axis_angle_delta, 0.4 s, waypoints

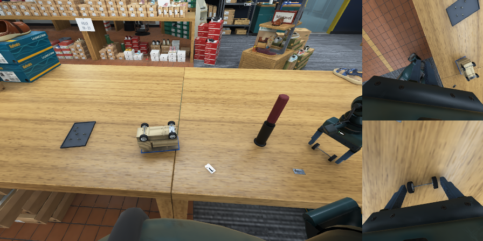R 301 -643 25, 0 0 -100, 98 18 0, 86. L 398 287 281, 0 0 -100, 58 -82 0, 12. Base. Head -16 42. Camera 110 -23 496, 71 -20 -67, -27 -96 0

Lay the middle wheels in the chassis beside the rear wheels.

right position: 0.0 0.0 0.0; rotation: -0.01 0.03 -1.00 0.3; gripper: 6.7
base: 0.0 0.0 0.0
head: 0.1 0.0
